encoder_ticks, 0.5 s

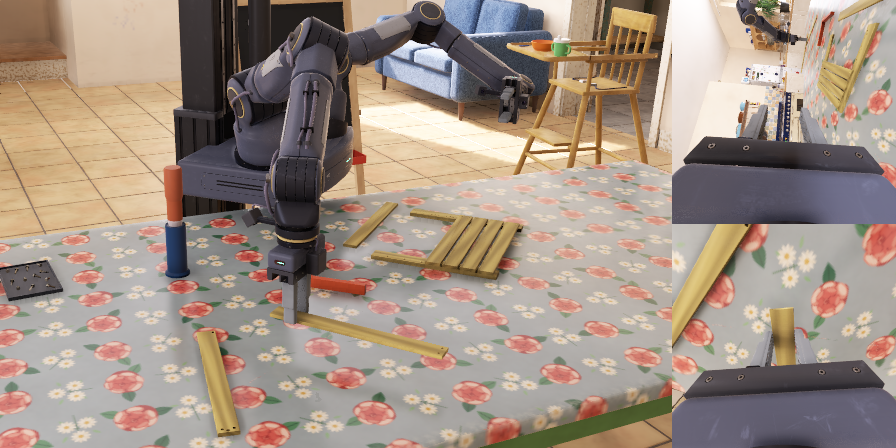R joints 37 52 -47 60 30 61 -69, 343 -687 823, -1 0 -100, 10 99 0, 30. L joints 50 60 38 72 31 86 -30, 521 225 981, 0 -100 0, -1 0 -100, 46. Torso joints 510. Base. Camera 802 -1833 1446, -30 88 -36, 94 33 2
2470,2643,1518,2736,2394,2738,1260,30,2613,2736,2479,2862,2400,3027,1705,46,510,0,0,2048

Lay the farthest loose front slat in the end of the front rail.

2396,2520,1476,2948,2374,2665,1195,21,2613,2738,2479,2861,2399,3027,1704,46,511,0,0,2048
